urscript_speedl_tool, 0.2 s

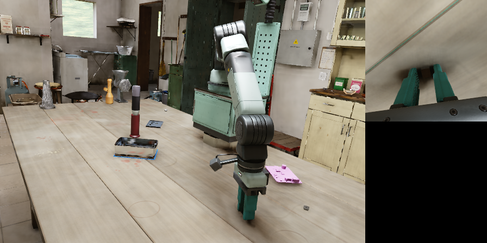R 198 403 628, 5 100 1, -18 0 98, 28. Camera 420, 2 27 96, 100 -8 0

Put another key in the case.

speedl(in_tool([-0.004, -0.003, 0.015, 0.00, 0.09, 0.03]), a=5)
rq_move(179)
